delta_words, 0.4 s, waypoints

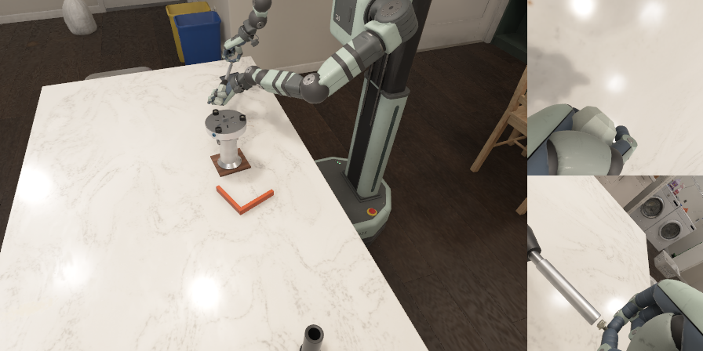R -130 699 1364, -5 100 2, -100 -5 6, 0, tips 15 35 90, 16 45 91, 5 38 53, -8 36 47. L -221 744 1185, -100 -7 1, 7 -99 -12, 0, tips 31 -52 87, 17 -31 65, 5 -27 62, -7 -23 59. Base. Camera 1613, 0 70 71, 100 1 0

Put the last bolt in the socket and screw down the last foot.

R left 1 down 3 near 5 tipnear 2 ccw 2t502511494i502489493r500500500 L up 1 away 1 tipnear 1t496490494i500494477m500489482r499489482 B500499500
